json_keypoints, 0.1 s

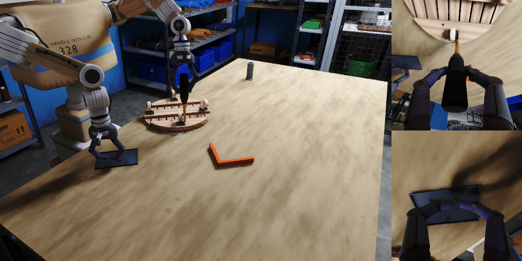R 456 -244 21, 0 0 -100, -84 -54 0, 8, tips 0 -13 130, 0 12 131. L 560 89 189, 17 -21 -96, 67 74 -4, 26, tips 0 20 145, 0 -22 146. Base. Camera 1130 -748 606, -45 73 -51, 85 52 0
{"right": {"points": [456.4, -244.4, 141.0, 468.1, -236.3, 21.0, 444.1, -251.5, 21.0], "thumb": [0.0, -12.8, 130.0], "index": [0.0, 12.2, 131.0]}, "left": {"points": [539.3, 113.5, 304.6, 575.3, 105.7, 188.1, 544.9, 71.8, 189.9], "thumb": [0.0, 20.3, 144.7], "index": [0.0, -21.9, 145.6]}, "base": [0.0, 0.0, 0.000]}

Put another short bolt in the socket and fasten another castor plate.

{"right": {"points": [456.3, -244.4, 140.9, 468.0, -236.3, 20.9, 443.9, -251.6, 20.9], "thumb": [0.0, -12.7, 130.1], "index": [0.0, 11.5, 130.9]}, "left": {"points": [538.9, 113.5, 304.4, 570.1, 100.3, 188.2, 549.3, 77.1, 189.5], "thumb": [0.0, -11.1, 128.0], "index": [0.0, 23.4, 118.0]}}
